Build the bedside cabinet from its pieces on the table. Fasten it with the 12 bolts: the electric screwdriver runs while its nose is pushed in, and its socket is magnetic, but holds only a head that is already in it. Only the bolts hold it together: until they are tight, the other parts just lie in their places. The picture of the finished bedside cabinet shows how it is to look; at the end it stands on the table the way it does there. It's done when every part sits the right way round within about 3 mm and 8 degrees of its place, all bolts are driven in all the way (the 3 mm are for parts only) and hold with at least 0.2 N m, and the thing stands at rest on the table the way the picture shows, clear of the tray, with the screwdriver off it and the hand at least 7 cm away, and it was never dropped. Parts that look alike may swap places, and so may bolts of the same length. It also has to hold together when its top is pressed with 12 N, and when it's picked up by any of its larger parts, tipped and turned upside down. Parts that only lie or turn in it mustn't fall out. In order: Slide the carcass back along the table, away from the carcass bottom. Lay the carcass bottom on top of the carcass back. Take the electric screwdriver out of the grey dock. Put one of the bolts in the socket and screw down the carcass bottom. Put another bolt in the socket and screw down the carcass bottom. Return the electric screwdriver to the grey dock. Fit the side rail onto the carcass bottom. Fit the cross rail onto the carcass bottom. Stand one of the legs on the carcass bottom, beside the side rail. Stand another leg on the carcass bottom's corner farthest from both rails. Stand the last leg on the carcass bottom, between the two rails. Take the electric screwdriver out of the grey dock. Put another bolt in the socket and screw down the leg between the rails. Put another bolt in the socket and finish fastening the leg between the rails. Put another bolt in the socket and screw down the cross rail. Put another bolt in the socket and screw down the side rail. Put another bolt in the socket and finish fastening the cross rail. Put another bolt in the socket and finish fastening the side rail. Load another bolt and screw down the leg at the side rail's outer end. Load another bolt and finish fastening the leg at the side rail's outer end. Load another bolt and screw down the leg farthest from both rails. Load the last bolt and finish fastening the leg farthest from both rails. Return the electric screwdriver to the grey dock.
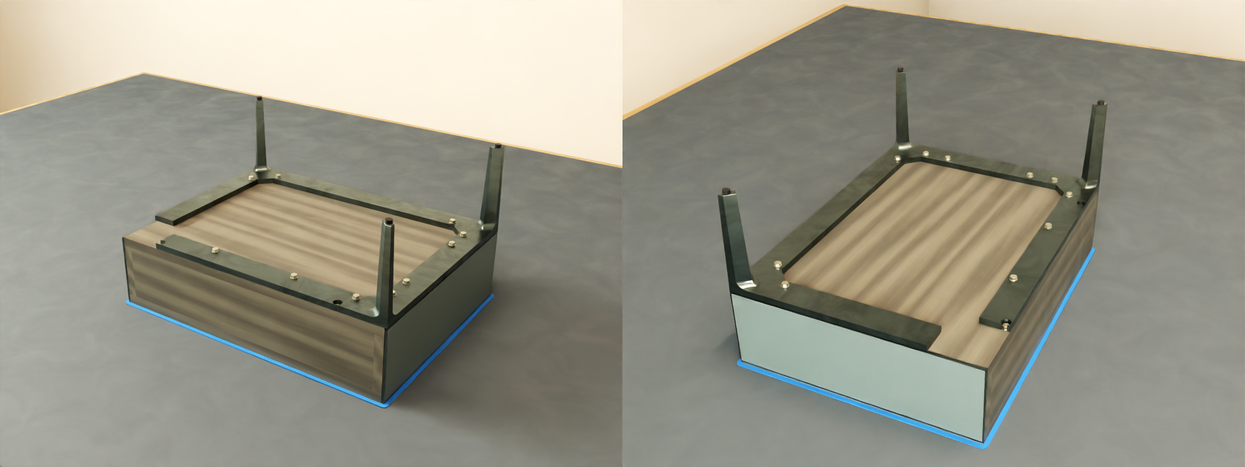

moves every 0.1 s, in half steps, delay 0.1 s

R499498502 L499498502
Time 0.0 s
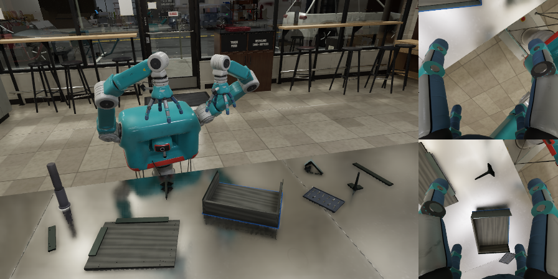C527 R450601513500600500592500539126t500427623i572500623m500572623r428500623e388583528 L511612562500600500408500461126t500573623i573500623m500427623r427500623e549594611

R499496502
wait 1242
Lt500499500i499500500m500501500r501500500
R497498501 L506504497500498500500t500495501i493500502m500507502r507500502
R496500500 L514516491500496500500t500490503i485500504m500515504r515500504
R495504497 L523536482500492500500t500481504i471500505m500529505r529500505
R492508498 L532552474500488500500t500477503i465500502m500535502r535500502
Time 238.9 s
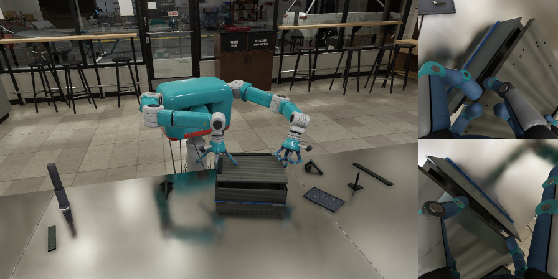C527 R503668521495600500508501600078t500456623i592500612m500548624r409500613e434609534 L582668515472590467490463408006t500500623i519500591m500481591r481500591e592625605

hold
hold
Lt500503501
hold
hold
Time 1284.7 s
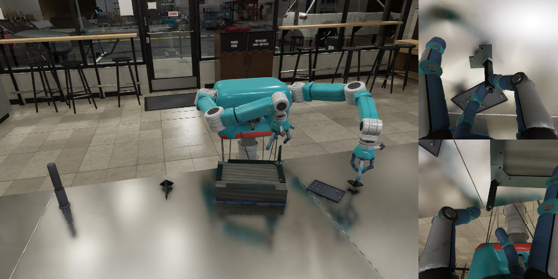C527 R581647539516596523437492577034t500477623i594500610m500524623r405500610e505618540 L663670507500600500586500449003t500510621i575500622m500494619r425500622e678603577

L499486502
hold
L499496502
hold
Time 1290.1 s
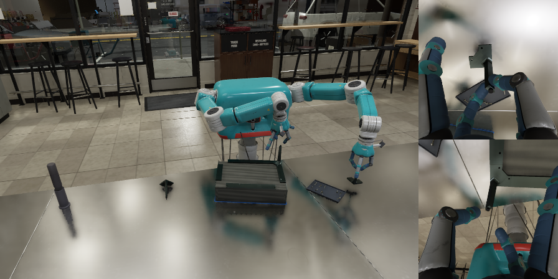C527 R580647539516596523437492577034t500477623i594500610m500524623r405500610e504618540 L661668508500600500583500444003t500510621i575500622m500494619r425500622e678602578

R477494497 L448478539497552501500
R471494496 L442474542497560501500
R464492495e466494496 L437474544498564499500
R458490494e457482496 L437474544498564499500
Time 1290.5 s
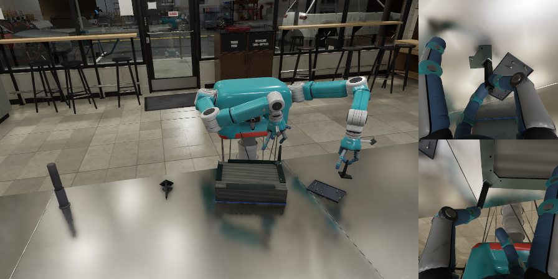C527 R574646538516596523437492577034t500477623i594500610m500524623r405500610e498618539 L648663517500600498548498412003t500510621i575500622m500494619r425500622e681598582

R454488494e452480497 L438476545497562501500
R452488493 L440476546497562501500
R452488493 L438472545498564499500
R453490491 L437474544498564499500
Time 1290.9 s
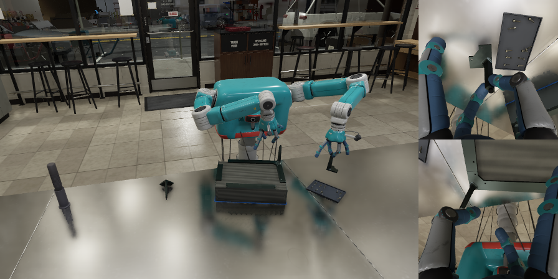C527 R564644536516596523437492577034t500477623i594500610m500524623r405500610e488616538 L634659527499600496501496400003t500510621i575500622m500494619r425500622e681595584

R454490489e458492503 L438474542498562499500e488482496
R454490494e454480506 L439478543496562498500
R455490495 L438480545496564498500
R461492493e463490506 L438480545496564498500
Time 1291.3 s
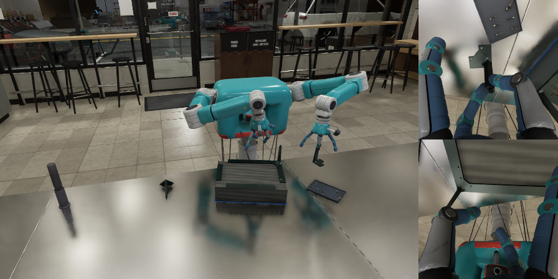C527 R553642534516596523437492577034t500477623i594500610m500524623r405500610e478613539 L620654536498600495454494411003t500510621i575500622m500494619r425500622e679591582

R467496494 L441482544496560498500
R473494495 L444478543498556499500
R480492499 L451476538498548499500e479482489
R486496502 L466488527498534499500
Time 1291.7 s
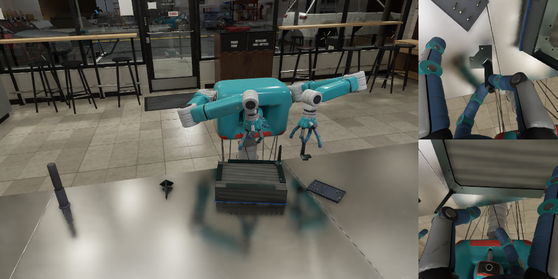C527 R547642532516596523437492577034t500477623i594500610m500524623r405500610e473613540 L608650545497600494421494439003t500510621i575500622m500494619r425500622e675589580

R491498500 L481494515498520499500
R497498501 L492496507
hold
hold
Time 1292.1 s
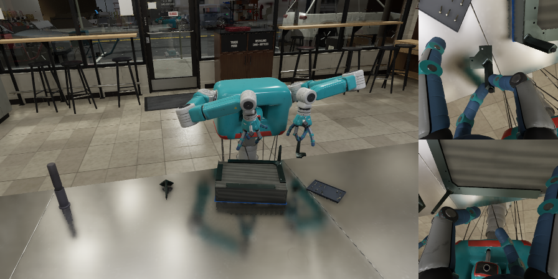C527 R546642532516596523437492577034t500477623i594500610m500524623r405500610e472613541 L606650547497600493416494446003t500510621i575500622m500494619r425500622e673589579

hold
hold
hold
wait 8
R502498501500498500500 L501496503 B499500503
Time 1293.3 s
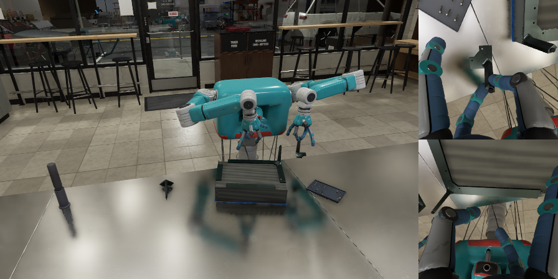C527 R546642532516596523437492577034t500477623i594500610m500524623r405500610e472613541 L606650547497600493416494446003t500510621i575500622m500494619r425500622e673589579

R506498501 L506496505500498500500 B497500510
R514496503500496500500 L513496509500496500500 B496500518
R523496503500494500500 L519496515500494500500 B494500525
R525498500500494500500 L522498514500494500500 B492501532
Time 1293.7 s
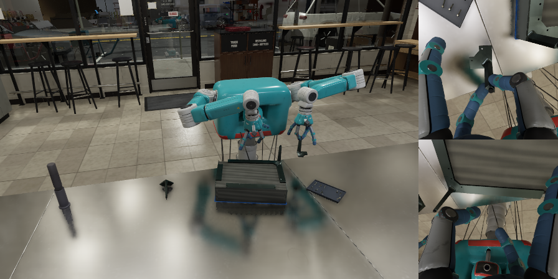C527 R551642533514596525432491573034t500477623i594500610m500524623r405500610e479613538 L610650551497600493419494442003t500510621i575500622m500494619r425500622e677589588

R526498502498494499500 L521498516500494500500 B490502539
R527496505498494499500 L521498516500494500500 B488503546
R529496506500494500500 L523496516500494500500 B487505554
R530496507499494502500 L526496520500494500500 B485506562
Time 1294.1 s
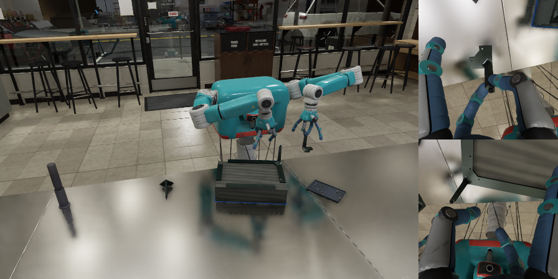C527 R566642538511596526422492562034t500477623i594500610m500524623r405500610e494612535 L621650564498600493429494430003t500510621i575500622m500494619r425500622e683589611

R533498506499492502500 L527498521500492500500 B483507571
R535496511500492500500 L527496525500492500500 B483508582
R536496514500492500500 L526496527500492500500 B482510589
R534498513500492500500 L523498525501492498500 B481511595
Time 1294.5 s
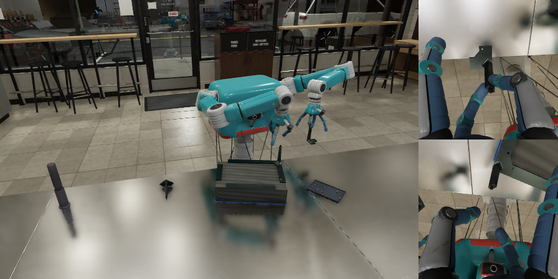C527 R586642550504596528411491544034t500477623i594500610m500524623r405500610e517612535 L634650588499600493446493416002t500510621i575500622m500494619r425500622e686589647

R528496515499494497500 L518496525501494498500 B481513601
R524496515499494497500 L517494524500494500500 B480515604
R522498514500496500500e520490513 L514496521 B480517607
R518498514500498500500 L510496519500496500500 B482519609
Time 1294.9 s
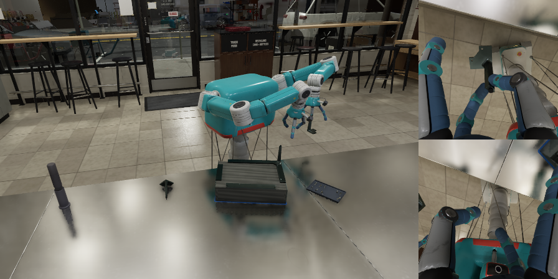C527 R604642568498596528403492521034t500477623i594500610m500524623r405500610e536611539 L642650616501600493467494406002t500510621i575500622m500494619r425500622e680590681

R511496513500498500500 L508498515 B482522610
R511500510500498500500 L507500513 B482523612
R507496513 L504496513 B482525612
R504496509 L504494509 B482528610
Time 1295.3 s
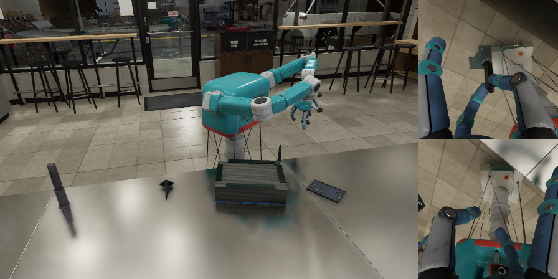C527 R620642597490596526401492492034t500477623i594500610m500524623r405500610e566610552 L642650654503600494496494400002t500510621i575500622m500494619r425500622e655589731

R503496506 L504496505 B482530608
L505496503 B482532606
R500496504500502500500 L504496505 B482535604
L504496502500502500500 B482537600
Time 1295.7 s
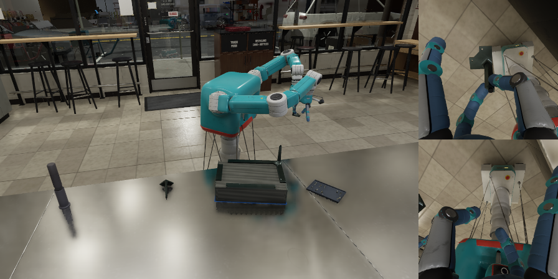C527 R626642621484596523405492469034t500477623i594500610m500524623r405500610e583610564 L634650682505600495519494402002t500510621i575500622m500494619r425500622e628590760

R497498501500502500500 L503496499 B483539597
R496498498500504500500 L504496497501504498500 B484541592
R498498495 L505498496 B485543588
R497496492500504500500 L505498494500504500500 B485545582
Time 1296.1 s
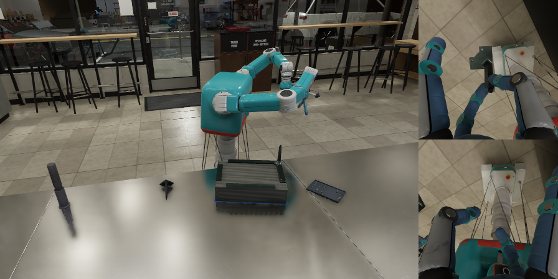C527 R626642640480596520411491454034t500477623i594500610m500524623r405500610e593610573 L625650701506600496535494406002t500510621i575500622m500494619r425500622e608590774

R497498492500504500500 L506496492500504500500 B486547577
R496498491500504500500 L506496489500506500500 B488549570
R498498487500506500500 L508496489500506500500 B489550565
R497496485500506500500 L509498487500506500500 B490552555
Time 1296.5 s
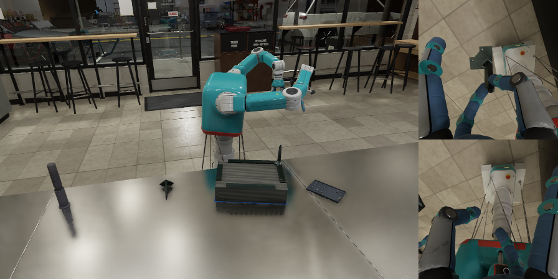C527 R624642654478596517418491443034t500477623i594500610m500524623r405500610e604610583 L614650714506600497546494412002t500510621i575500622m500494619r425500622e584590784

R495496479500506500500 L511496483500506500500 B492553546
R494496477500508500500 L513496480500506500500 B493555536
R498498474500510500500 L517498475498510499500 B495557514
R498498456500514500500 L523498460500514500500m500514491 B495558501
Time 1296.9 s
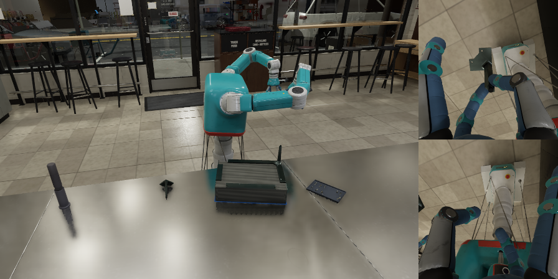C527 R623642660477596516422491439034t500477623i594500610m500524623r405500610e610611586 L610650720506600497552494415002t500510621i575500622m500494619r425500622e576590786

R491496457500512500500 L520494461500514500500 B490559490
R492496460500512500500 L517496464500512500500e527496469 B480559483
R488496476e494498472 L503494477 B469555498
R489492499500500500500 L490494497499500497500 B462553496
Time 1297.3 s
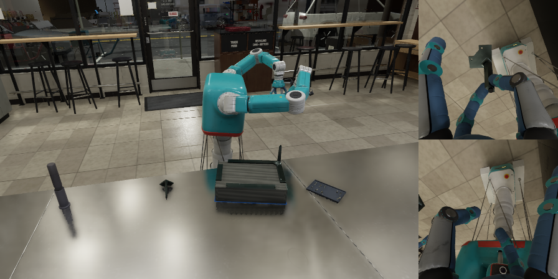C527 R619642646480596520413491451034t500477623i594500610m500524623r405500610e600613572 L615650707505600496538494408002t500510621i575500622m500494619r425500622e586590777

R495492497 L492494498 B455552490
R494498481500502500500 L498496483500502500500 B448550483
R490498472501504498500 L500496473500504500500 B442548478
R490496472501504498500 L500496470500504500500 B436545474
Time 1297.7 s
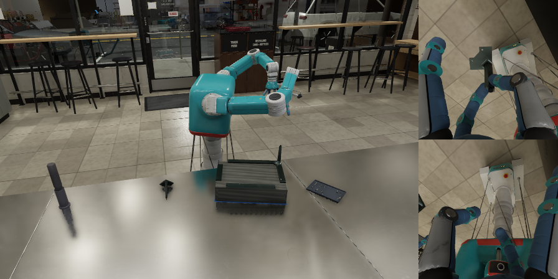C527 R594642634482596522407491463034t500477623i594500610m500524623r405500610e562612562 L598650696505600495526494404002t500510621i575500622m500494619r425500622e579590767

R489498474500504500500 L499498472500504500500 B431542469
R487498473500504500500 L495498470501504498500 B428539466
R488496476 L494496472499504497500 B426535465
R490496479499502502500 L494496477498502499500 B424532463
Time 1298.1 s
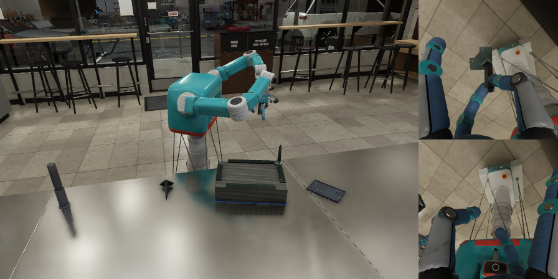C527 R557642622488596525402492482034t500477623i594500610m500524623r405500610e511613556 L573650681504600495506494400002t500510621i575500622m500494619r425500622e568590755

R490498481 L492496480 B424528462
R489496483498502499500 L493496483 B427524464
R494498486 L494498486 B429521465
R495498488500500500500 L494498490 B432518466
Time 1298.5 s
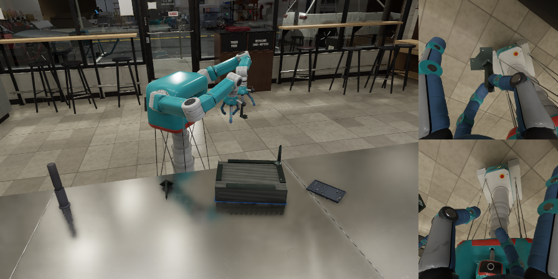C527 R515642617492596527400492501034t500477623i594500610m500524623r405500610e458613562 L542650672503600493488494401002t500510621i575500622m500494619r425500622e553590746

R495496493500498500500 L492496494 B437514470
R501496494 L496498498500498500500 B443511475
R505498496500496500500 L500498500 B449509478
R506498501 L500498504500496500500 B456506484
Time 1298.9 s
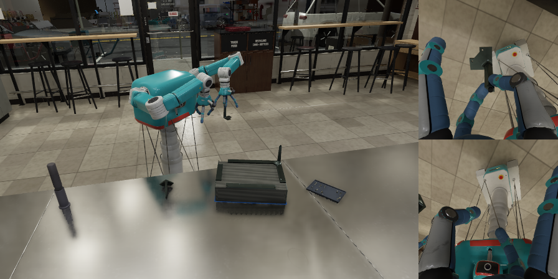C527 R482642620496596528401492514034t500477623i594500610m500524623r405500610e419613575 L516650671502600493474494404002t500510621i575500622m500494619r425500622e540590742

R509498505500496500500 L500496509500494500500 B464504491
R513498505499494502500 L504498513e501492512 B473503495
R512498504499494502500 L502498513500496500500 B482501500
R512498506500496500500 L504498513500494500500 B490501504
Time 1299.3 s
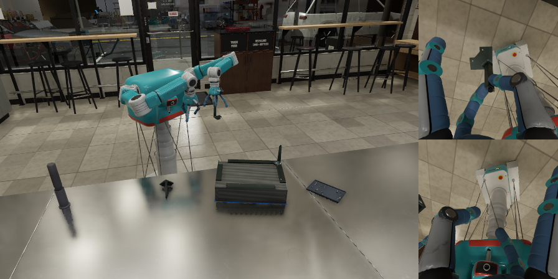C527 R468642626497596527402492517034t500477623i594500610m500524623r405500610e407613584 L504650676502600493471494405002t500510621i575500622m500494619r425500622e533589746

R508498506 B499501502
R500496500 L499496497 B510501493
R487498491500504500500 L495498484500504500500 B520501476
R471498478500510500500 L488496467500510500500 B530500457
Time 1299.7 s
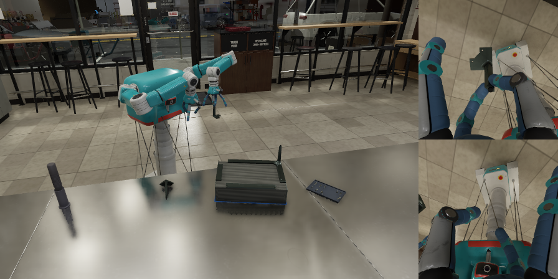C527 R470642628496596527401492515034t500477623i594500610m500524623r405500610e409613584 L505650678503600493474494404002t500510621i575500622m500494619r425500622e533589747

R455498470502514501500 L478496452502516501500 B539498438
R451498468502514501500 L475498449502516501500 B547495428
R457498475500512500500 L477498458500512500500 B554493422
R469496486500508500500e461494493 L481496472498508499500 B561490423
